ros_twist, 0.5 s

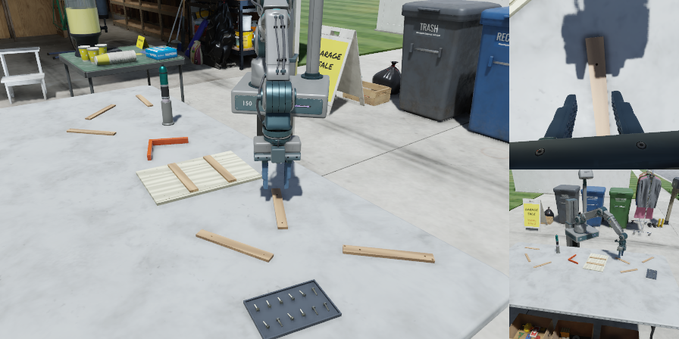R 692 109 60, -1 0 -100, -21 98 0, 41. Base. Camera 1607 221 556, -88 -16 -44, -18 98 0

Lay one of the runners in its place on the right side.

twist: {linear: {x: 0.013, y: 0.014, z: -0.041}, angular: {x: 0.00, y: 0.00, z: 0.02}}
gripper: {position: 0.044}
cmd_vel: {linear: {x: 0.000, y: 0.000}, angular: {z: 0.000}}
